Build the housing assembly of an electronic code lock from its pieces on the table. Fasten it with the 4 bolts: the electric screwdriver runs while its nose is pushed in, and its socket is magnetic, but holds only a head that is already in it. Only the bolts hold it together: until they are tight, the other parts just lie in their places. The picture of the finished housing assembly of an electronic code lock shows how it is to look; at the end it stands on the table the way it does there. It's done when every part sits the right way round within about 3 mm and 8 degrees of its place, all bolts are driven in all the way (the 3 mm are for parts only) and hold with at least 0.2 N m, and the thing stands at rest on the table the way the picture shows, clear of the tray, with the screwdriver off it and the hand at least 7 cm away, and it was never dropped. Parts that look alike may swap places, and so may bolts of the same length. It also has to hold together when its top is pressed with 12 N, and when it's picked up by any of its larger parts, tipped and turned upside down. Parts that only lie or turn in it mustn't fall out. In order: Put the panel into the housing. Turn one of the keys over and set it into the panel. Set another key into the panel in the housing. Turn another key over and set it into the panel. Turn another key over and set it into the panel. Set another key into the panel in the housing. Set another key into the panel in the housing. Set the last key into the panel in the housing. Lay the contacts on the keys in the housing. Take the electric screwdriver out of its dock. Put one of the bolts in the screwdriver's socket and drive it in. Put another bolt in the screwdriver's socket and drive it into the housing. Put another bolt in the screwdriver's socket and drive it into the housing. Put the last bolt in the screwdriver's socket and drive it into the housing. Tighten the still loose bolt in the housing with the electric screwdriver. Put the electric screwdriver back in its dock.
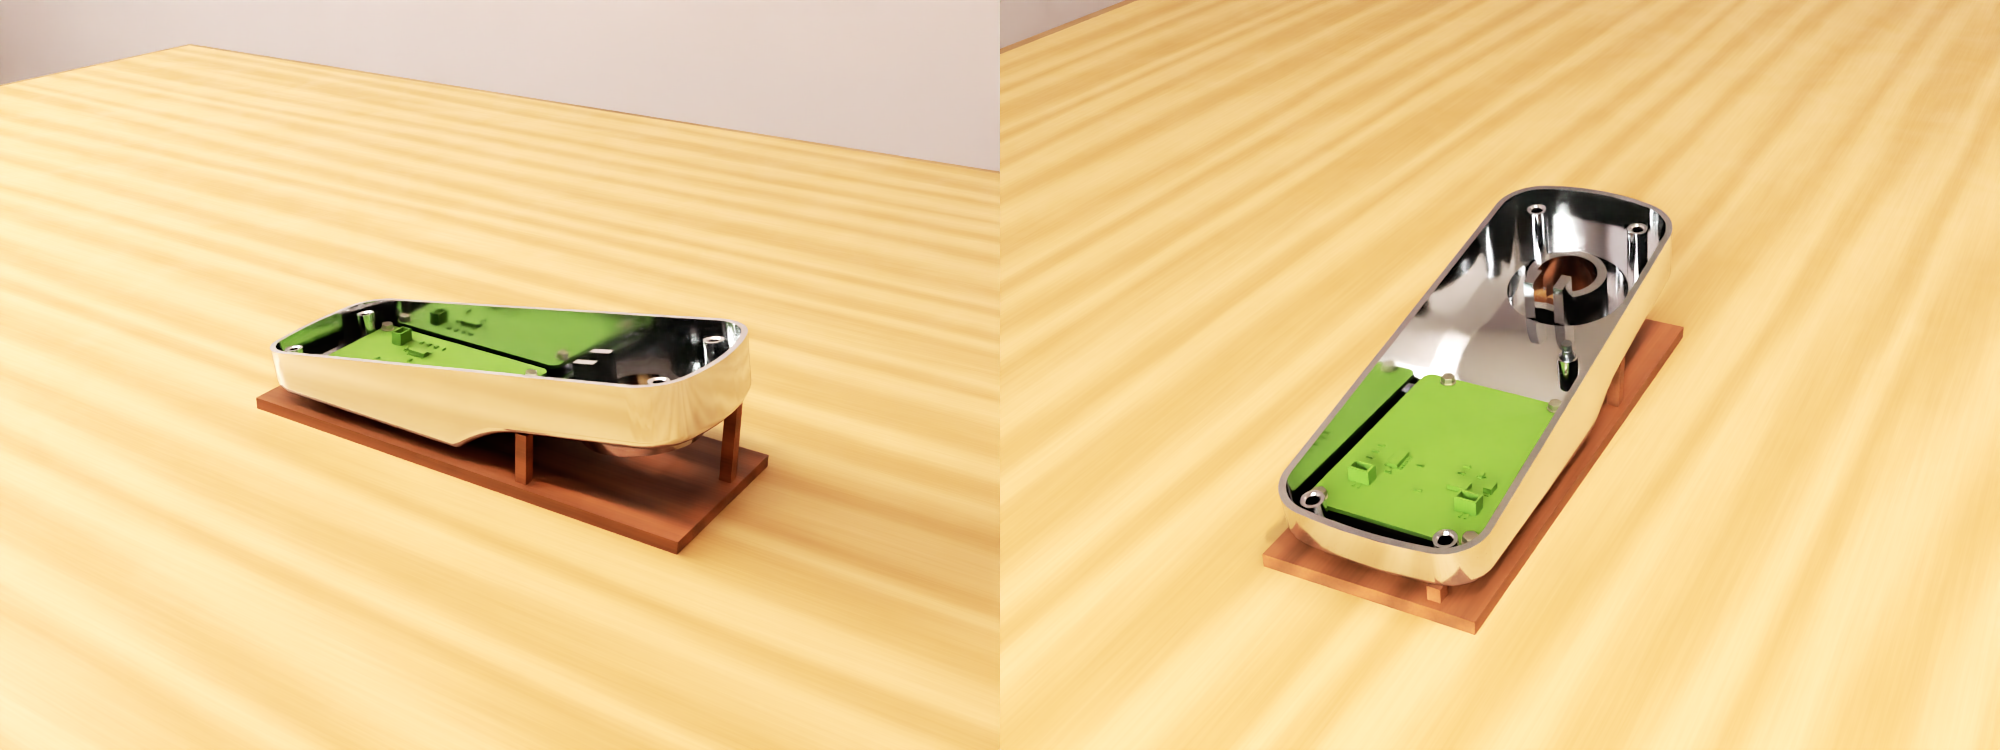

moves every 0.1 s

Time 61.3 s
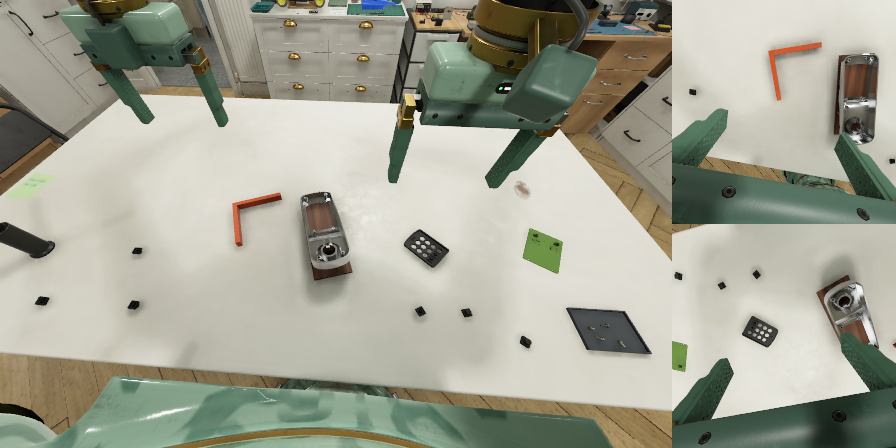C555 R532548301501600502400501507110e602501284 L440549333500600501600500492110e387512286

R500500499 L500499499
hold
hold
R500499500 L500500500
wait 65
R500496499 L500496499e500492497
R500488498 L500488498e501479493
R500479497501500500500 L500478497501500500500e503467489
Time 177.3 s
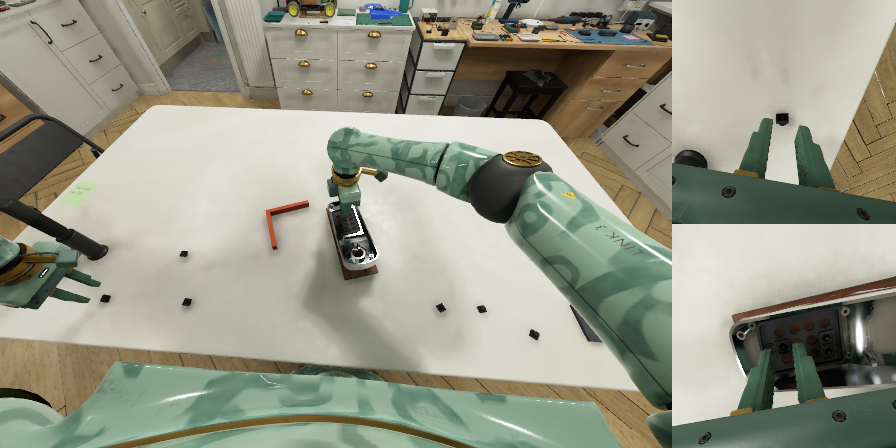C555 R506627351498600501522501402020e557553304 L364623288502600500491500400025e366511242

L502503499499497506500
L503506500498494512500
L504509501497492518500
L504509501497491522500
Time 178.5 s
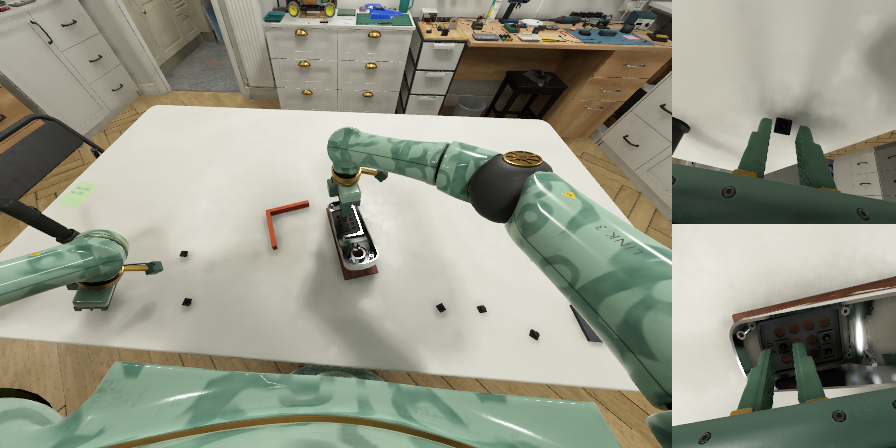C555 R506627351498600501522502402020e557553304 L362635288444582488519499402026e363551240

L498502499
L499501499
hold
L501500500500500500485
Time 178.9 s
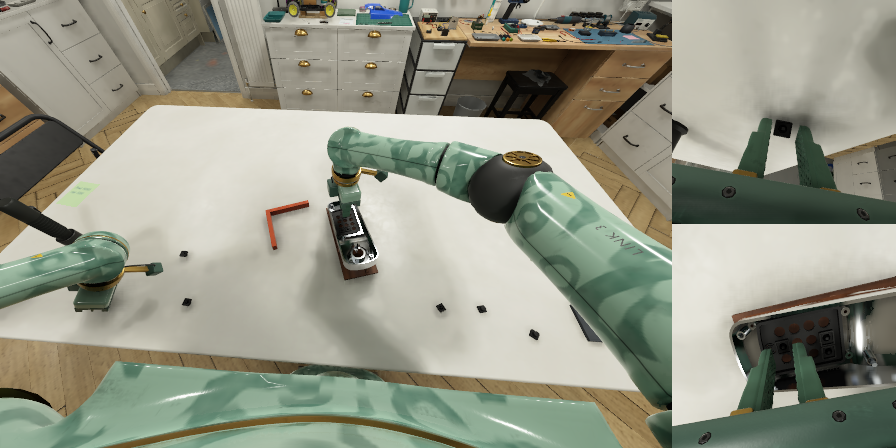C555 R506627351498600501522501402020e557553304 L361636288444582488519499402026e364551240

hold
hold
hold
L500500499500500500494
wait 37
L500499500
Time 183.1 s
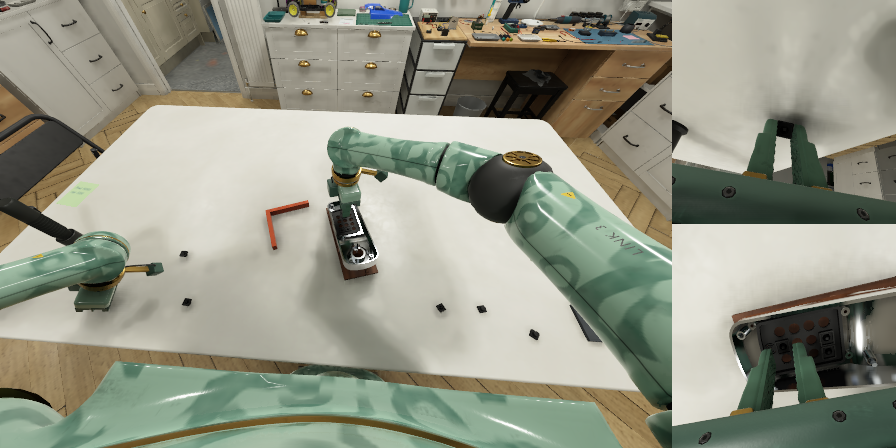C555 R506627351498600501522501402020e557553304 L361636288444582488519498402016e364551240

L500498500
L500497500
L500496500
L500495500
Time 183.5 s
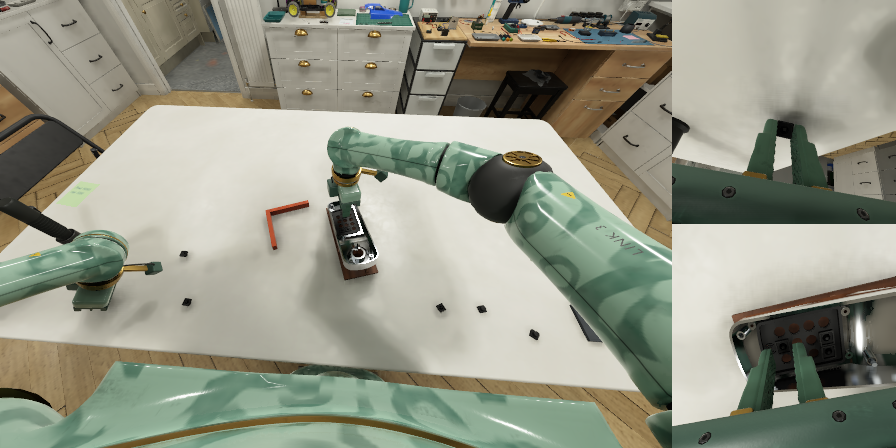C555 R506627351498600501522501402020e557553304 L361634288444582488519498402016e363550241

hold
hold
hold
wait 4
Le501507495
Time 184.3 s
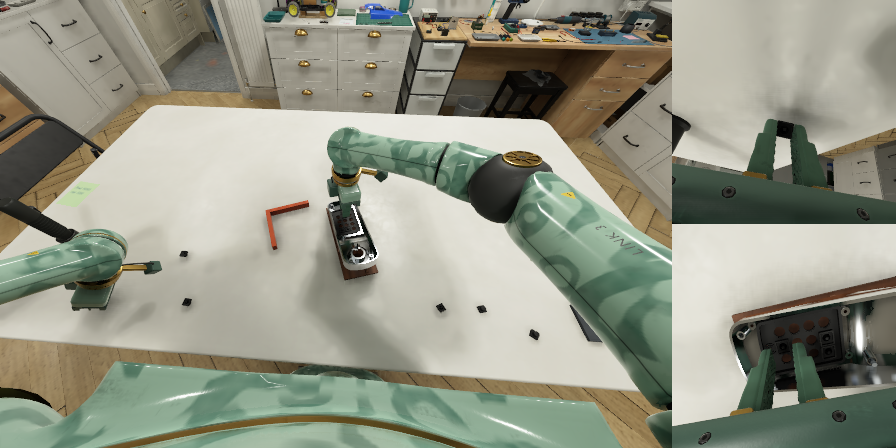C555 R506627351498600501522501402020e557553304 L361634288444582488519498402016e363549241

Le502516488
Le505524482
Le508530480
Le511535478
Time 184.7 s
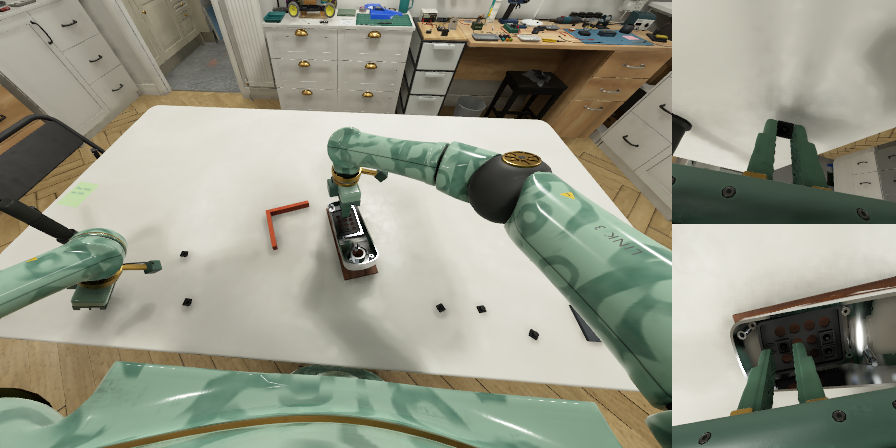C555 R506627351498600501522502402020e557553304 L361634288444582488519498402016e365558235

Le514538479
Le513530485
hold
hold
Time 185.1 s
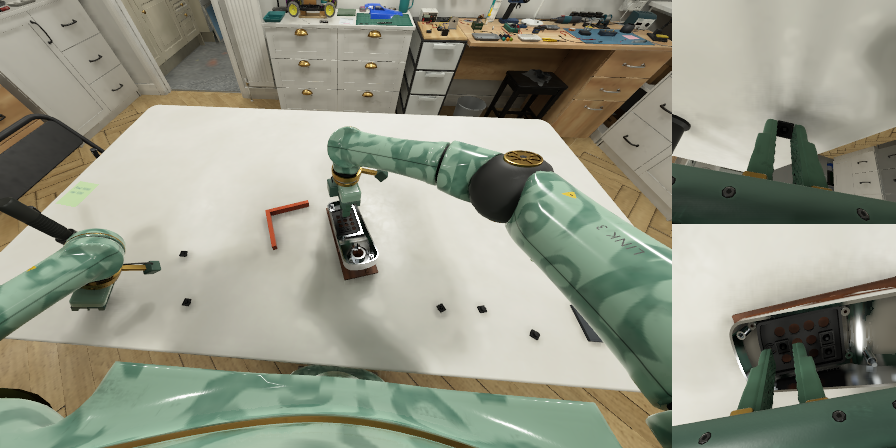C555 R506627351498600501522502402020e557553304 L361634288444582488519498402016e370569228

hold
hold
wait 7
L500498499503498499500
L500496499507496497500
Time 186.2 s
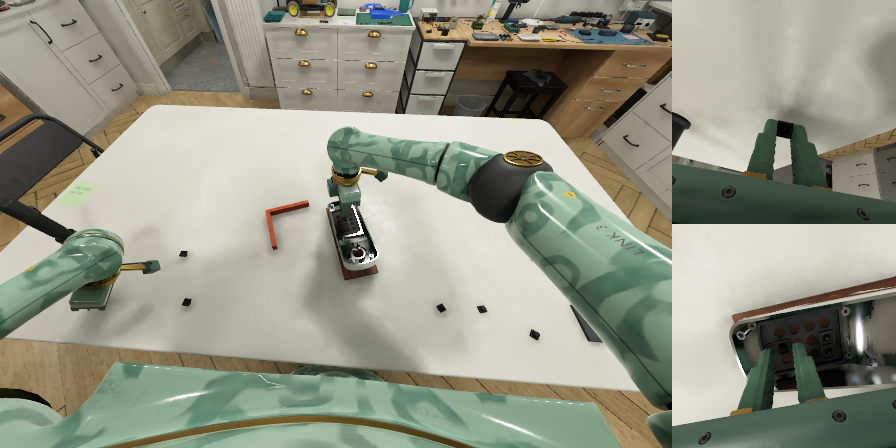C555 R506627351498600501522501402020e557553304 L361633288445583489521501402016e370569228

L501497499513493493500
L501498500518491490500
L500498500520489488500e513512463
L500498499520488487500
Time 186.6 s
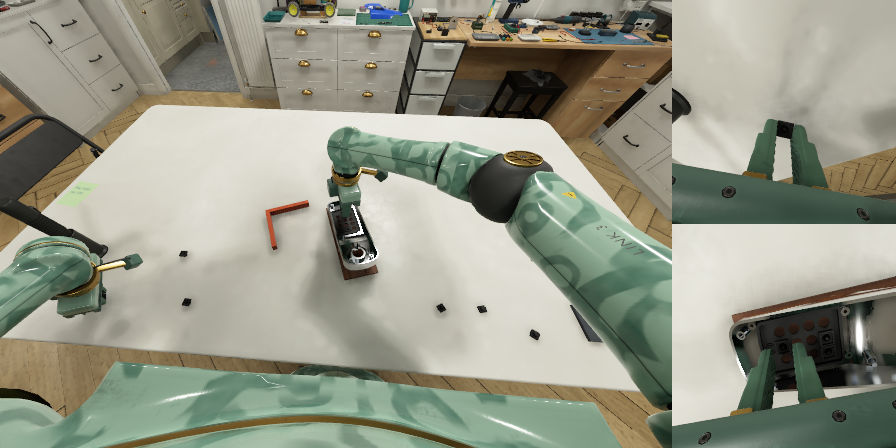C555 R506627351498600501522501402020e557553304 L361632288458591505536521409016e372570217

L500499499520487486500
L499500500519487486500
L499501500518486485500
L499501500517486483500
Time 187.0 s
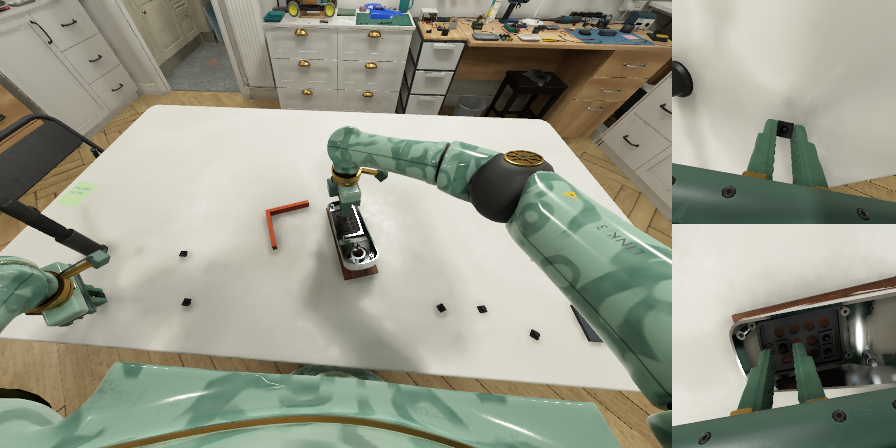C555 R506627351498600501522501402020e557553304 L361632288475594523558534426016e381576204

L500501499516487482500
L499501500515487481500
L499502499513487481500
L500501500512487480500
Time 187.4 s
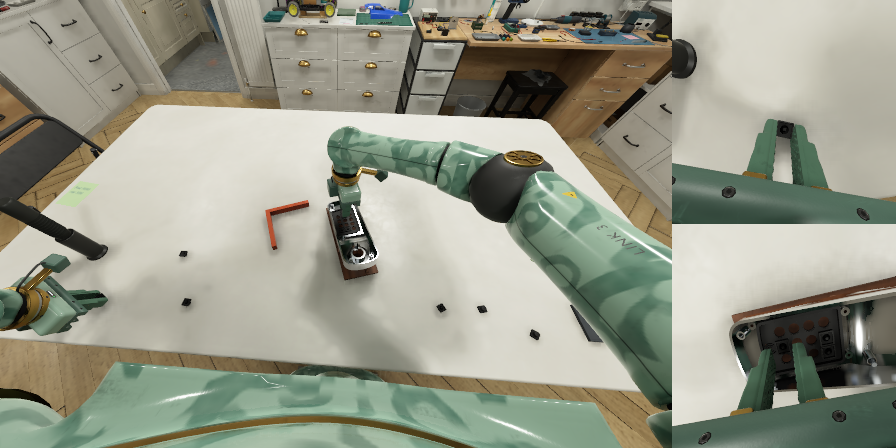C555 R506627351498600501522501402020e557553304 L361633288494592540579528446016e388580198

L500502499512487479500
L499502499511487478500e511509498
L499503499509489479500
L500502500507491481500
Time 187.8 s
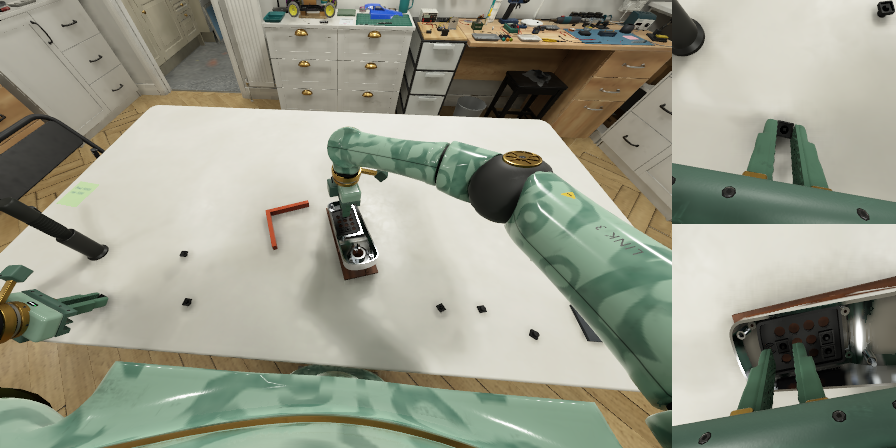C555 R506627351498600501522502402020e557553304 L361634289513583554593509464016e392584197

L500503500504494487500
L500502500
hold
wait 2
L500500500
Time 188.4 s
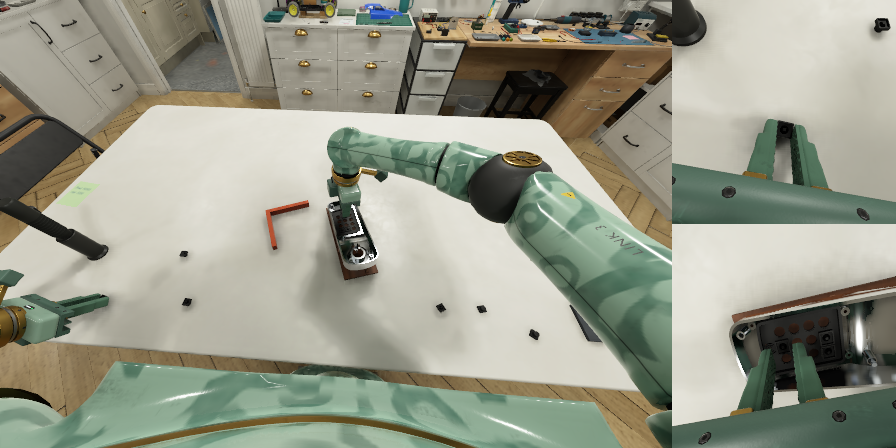C555 R506627351498600501522502402020e557553304 L361635289518581556595502468016e392585198

hold
hold
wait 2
L500499500501500500515
L500499500501500500514
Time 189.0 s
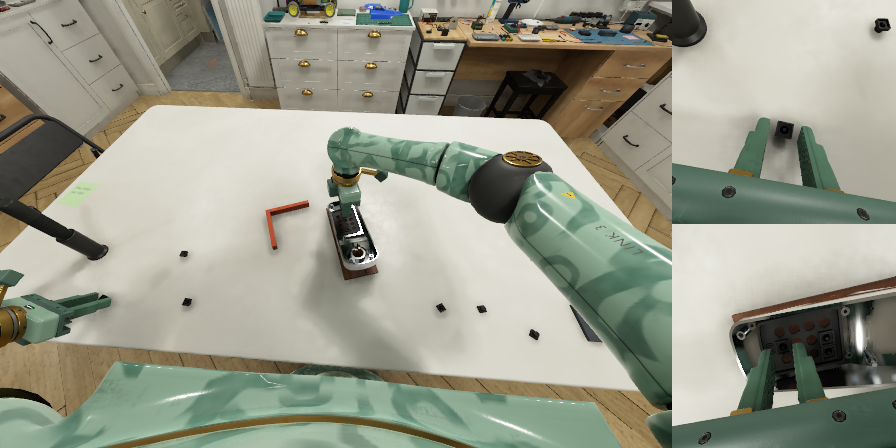C555 R506627351498600501522501402020e557553304 L361635289518580557595502468031e392585198

hold
L501500499
hold
hold
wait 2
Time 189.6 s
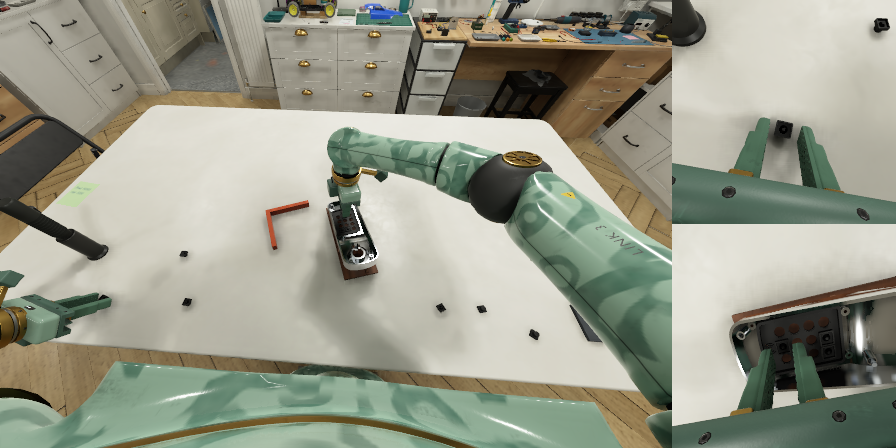C555 R506627351498600501522501402020e557553304 L361635289518580557595502468030e392585197

L500499500499501501500
L500499500498506505500
L500499500497512509500
L500498500496517513500
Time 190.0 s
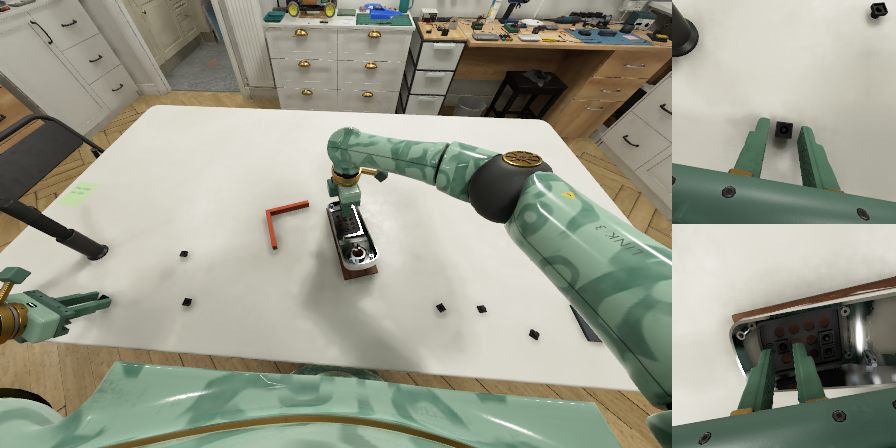C555 R506627351498600501522502402020e557553304 L361635289517583552590509457030e391584198

L500498499495521515500
L500498499494523515500
L500497500494523514500e488492508
L500497500494523513500
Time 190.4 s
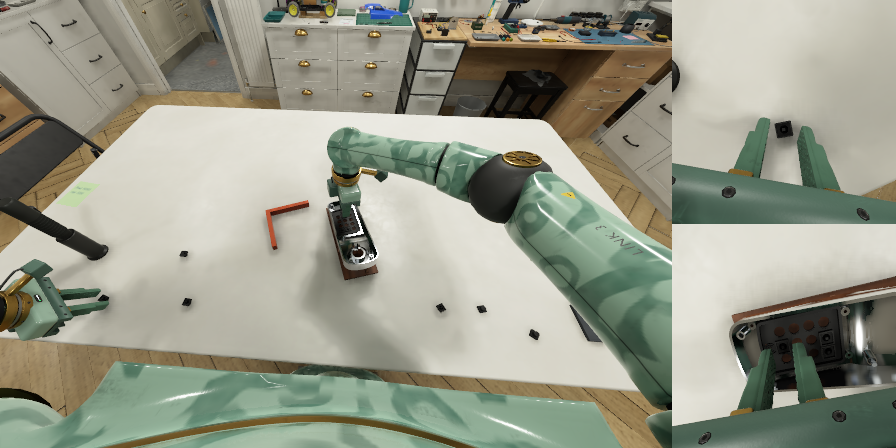C555 R506627351498600501522501402020e557553304 L361634289513591540568521429030e386580200

L500497500494523512500
L500496500493524512500
L500496499493524511500
L500496499493525510500
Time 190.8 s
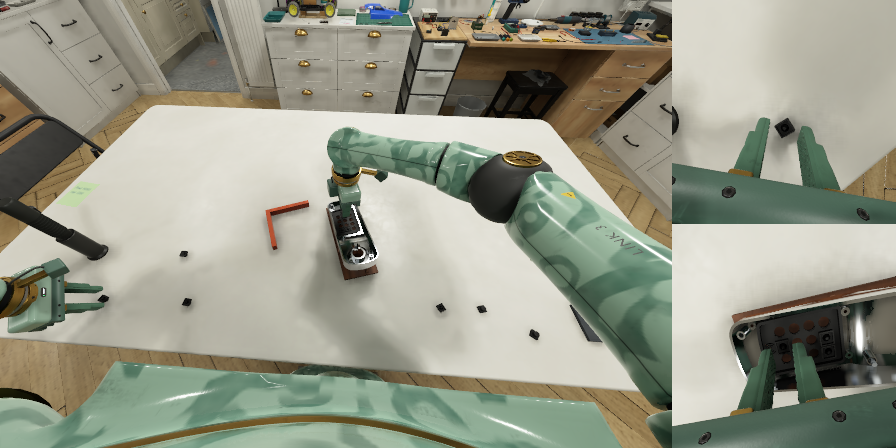C555 R506627351498600501522502402020e557553304 L361633288510596527535522409030e380575204

L500496499492525509500
L501497500492525508500
L500497500492525507500
L500498500491525507500e489490516
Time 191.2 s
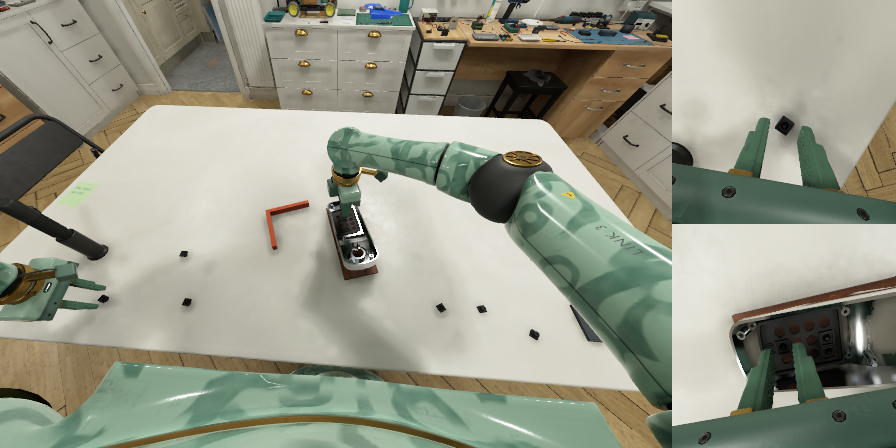C555 R506627351498600501522502402020e557553304 L361632288505599512498512401030e374569210

L500498499491525506500
L500498500492522504500
L500498500494518503500
L500499499496511502500
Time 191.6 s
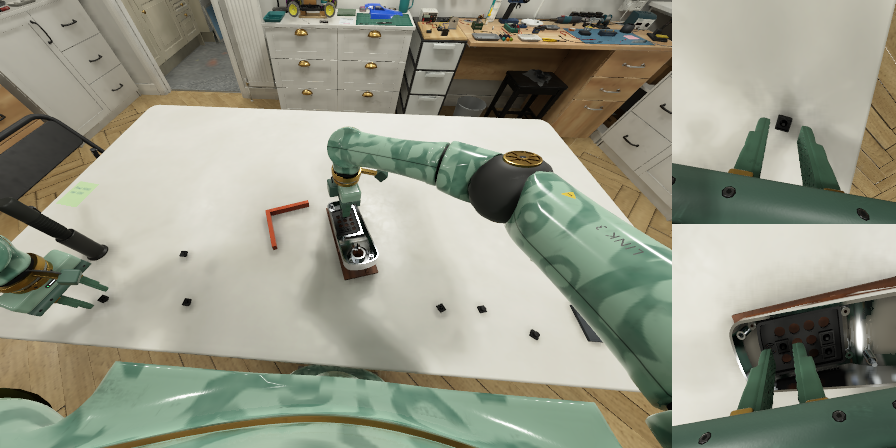C555 R506627351498600501522501402020e557553304 L361631288501600501468501405030e370565215

hold
hold
hold
hold
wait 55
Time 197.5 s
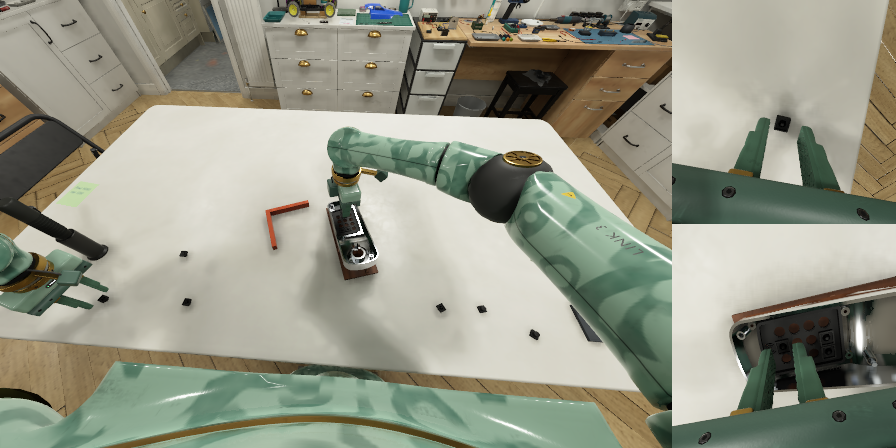C555 R506627351498600501522501402020e557553304 L361631287501600500467500406030e370565216

L500500500500500500493
L500503501500501499500
L500506502500502499500
L500507501
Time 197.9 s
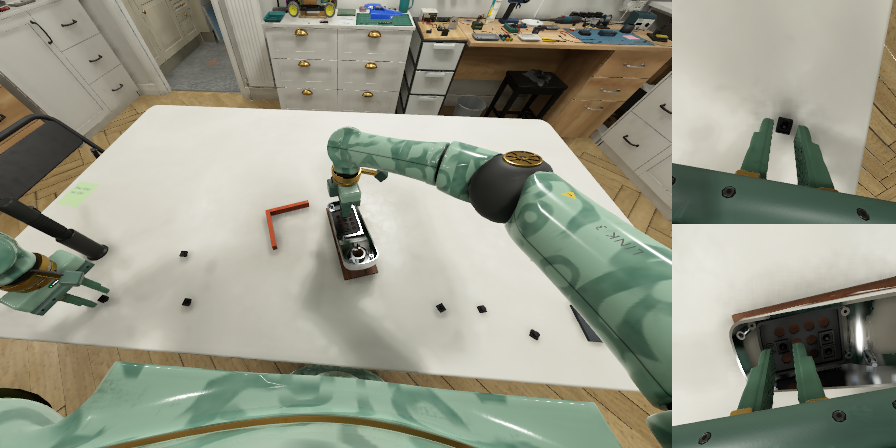C555 R506627351498600501522501402020e557553304 L361633288502600499466500406023e370565217

L501506500
L501505500
L500503500
L500501499
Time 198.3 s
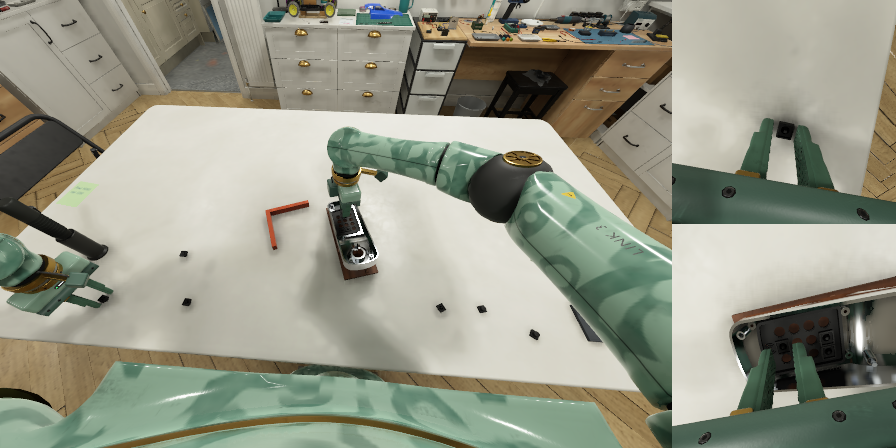C555 R506627351498600501522501402020e557553304 L361635288502600499465500406023e370566217

L500500499
hold
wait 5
L500499500500500500488
hold
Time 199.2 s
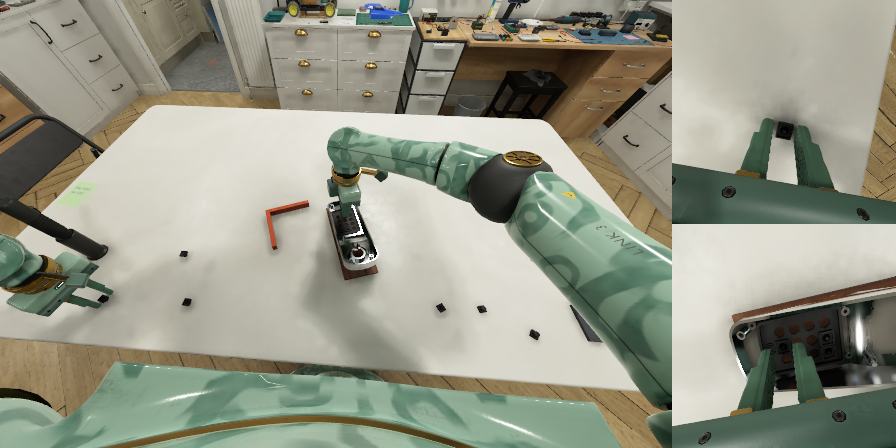C555 R506627351498600501522501402020e557553304 L361635288502600500465500406017e370566217

hold
hold
hold
L500500499500500500495
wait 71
Le505509498
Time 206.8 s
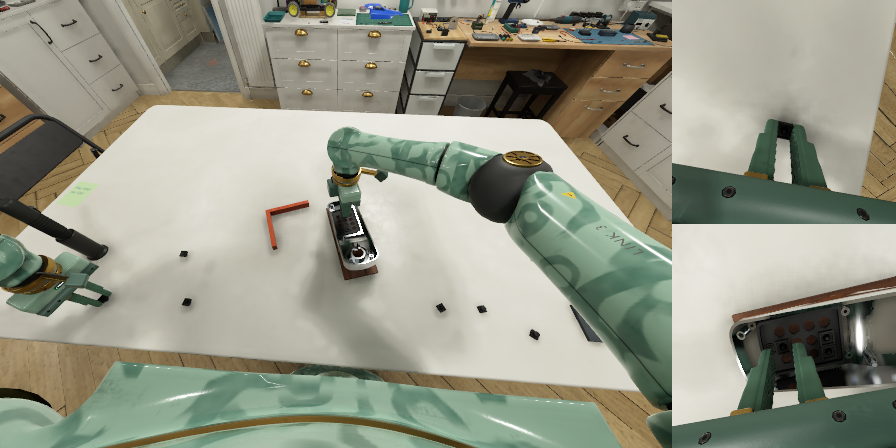C555 R506627351498600501522501402020e557553304 L361635288502600499465500406015e370566217

Le511521498
Le515528499
Le517529500
L501500500500500501500e513521501
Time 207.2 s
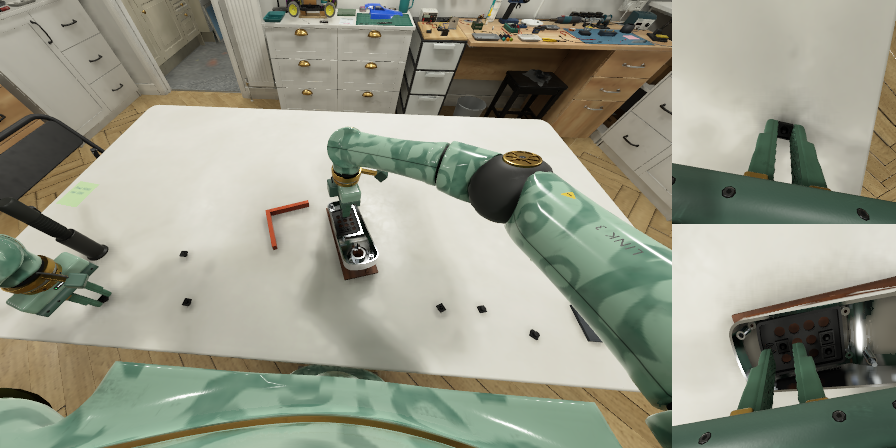C555 R506627351498600501522501402020e557553304 L361635288502600500466501406015e376576217

hold
hold
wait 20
L500499500
R500495500 L500496500
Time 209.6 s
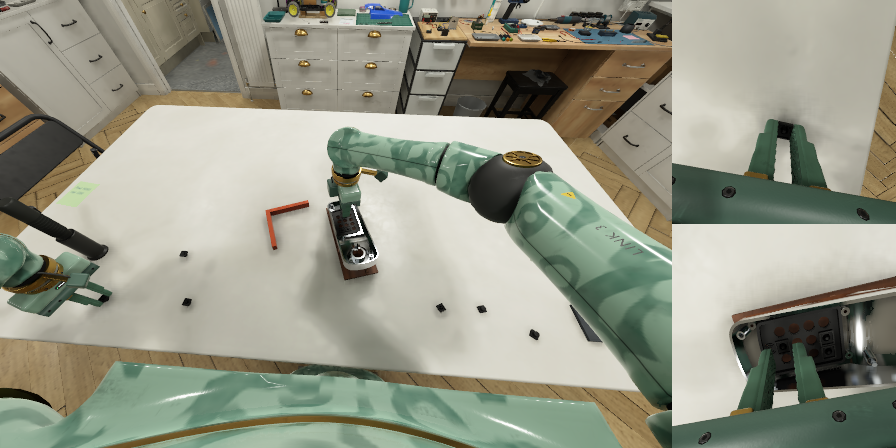C555 R506627351498600501522501402020e557553304 L361635288502600500466500406015e377578217

R500488500500500500504 L500491500
R507479496 L503482501
R517471487 L508471503500499500500
R529471478 L520467507500498500500
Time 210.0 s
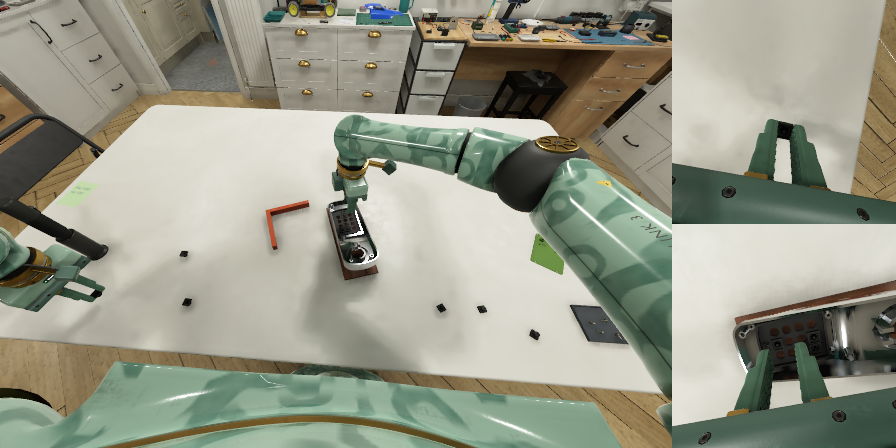C555 R510618348498600502522502402024e564549305 L363626289501600500467500406015e375574217

R538479471 L534470513500497499500
R543487467 L543476518500496499500e486480518
R545492466 L548482521500495499500
R545494465 L550486522500495499500
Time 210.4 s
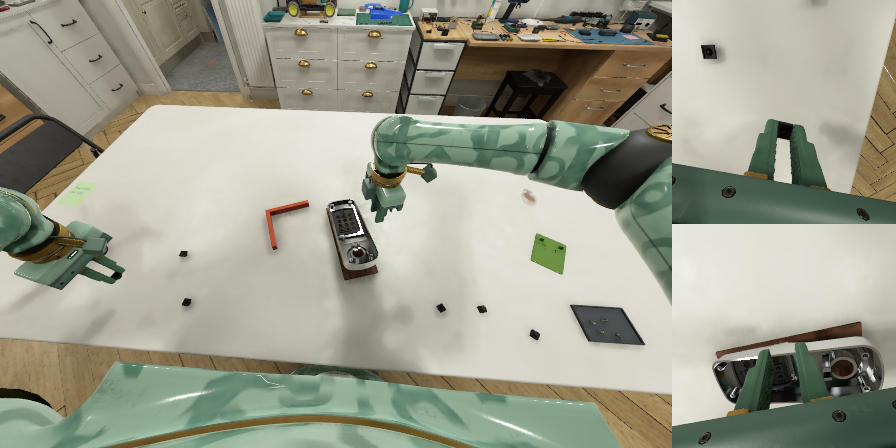C555 R528612335498600502522503402024e587543301 L381617297501600500472500404015e369565224

R543496464e547490478 L550487521500495499500
R538497467 L545490518500496499500e490470537
R532498472 L537493514501496499500
R528500476 L531495512501496499500e498484528
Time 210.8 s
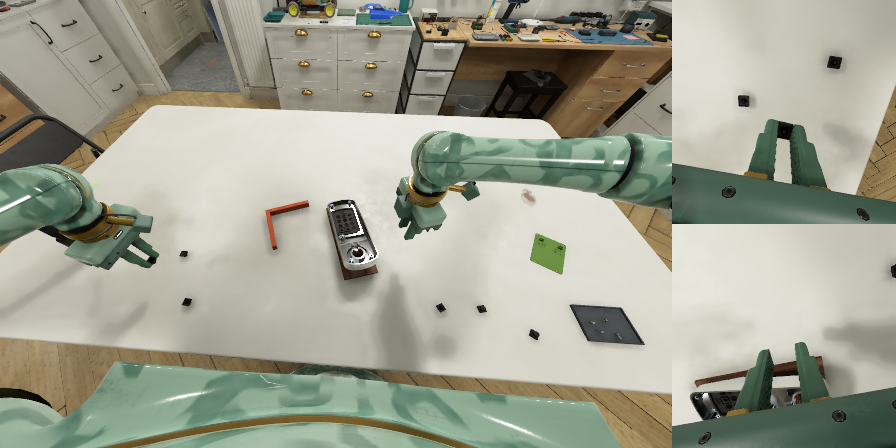C555 R543612323498600502522503402024e604540293 L398614304501600500478500402015e364552239

R527499478 L529495512500496499500e504503525
R530499475499500500500 L534495514500495499500
R534499473 L539494517500495500500
R537501470 L544494519500495500500
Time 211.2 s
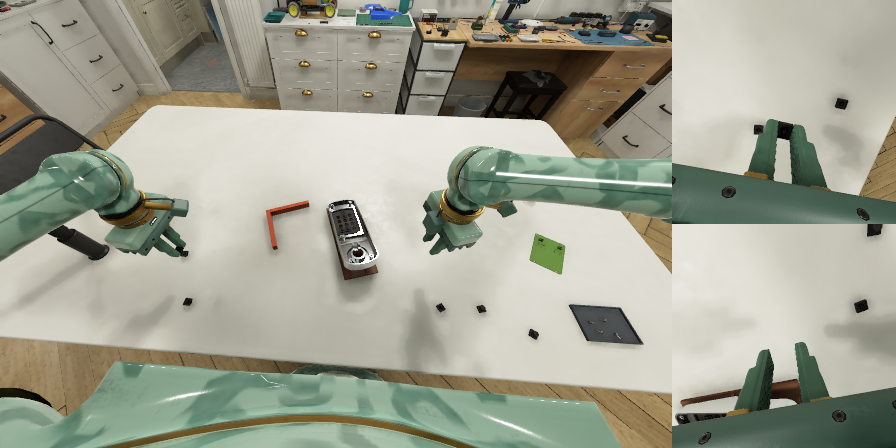C555 R556612314498600502522502402024e616540283 L413612311502600499485500401015e368560251

R539502468 L547494521501495500500
R541503466 L549495521501494500500
R543503465 L549496520501494500500
R545503464 L550497520500494499500e533515542
